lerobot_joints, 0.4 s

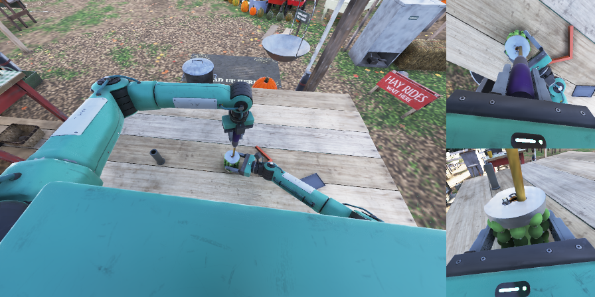R joints 20 30 -62 85 -41 26 -112, 496 12 70, 27 95 -17, 96 -27 0, 83. L joints 78 20 -89 105 -103 90 -74, 503 1 276, 0 0 -100, 35 -94 0, 34. Torso joints 773. Base. Camera 124 7 789, 52 7 -85, 12 -99 0
{"right_j1.pos": 20.2, "right_j2.pos": 30.2, "right_j3.pos": -61.7, "right_j4.pos": 85.0, "right_j5.pos": -40.5, "right_j6.pos": 26.2, "right_j7.pos": -112.3, "right_grip.pos": 75, "left_j1.pos": 77.6, "left_j2.pos": 19.9, "left_j3.pos": -89.0, "left_j4.pos": 104.7, "left_j5.pos": -102.6, "left_j6.pos": 89.8, "left_j7.pos": -74.5, "left_grip.pos": 31, "t1.pos": 773.2, "forward.pos": 0.0, "left.pos": 0.0, "turn_left.pos": 0.0}

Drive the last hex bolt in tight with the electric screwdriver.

{"right_j1.pos": 20.1, "right_j2.pos": 30.1, "right_j3.pos": -61.7, "right_j4.pos": 85.0, "right_j5.pos": -40.5, "right_j6.pos": 26.3, "right_j7.pos": -112.3, "right_grip.pos": 66, "left_j1.pos": 78.3, "left_j2.pos": 20.2, "left_j3.pos": -88.6, "left_j4.pos": 105.3, "left_j5.pos": -101.7, "left_j6.pos": 90.2, "left_j7.pos": -74.3, "left_grip.pos": 22, "t1.pos": 773.2, "forward.pos": 0.0, "left.pos": 0.0, "turn_left.pos": 0.0}
